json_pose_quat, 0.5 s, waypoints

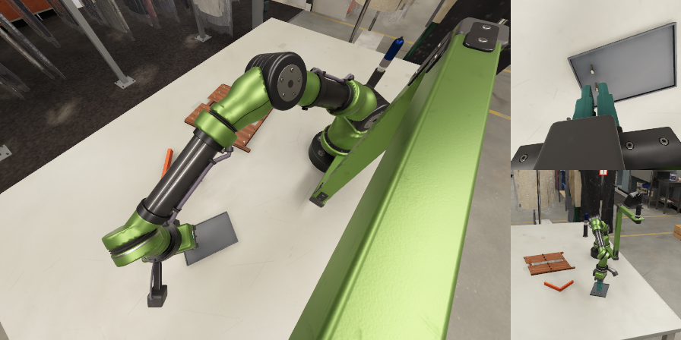R 186 520 45, 4 -4 -100, -59 -81 1, 10. Camera 19 448 528, 28 -38 -88, -80 -59 0
{"arm": {"position": [0.186, 0.520, 0.045], "rotation": [0.011, 0.950, -0.311, 0.023], "gripper": 0.010}}

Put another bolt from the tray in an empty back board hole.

{"arm": {"position": [0.169, 0.532, 0.017], "rotation": [0.011, 0.951, -0.307, 0.023]}}
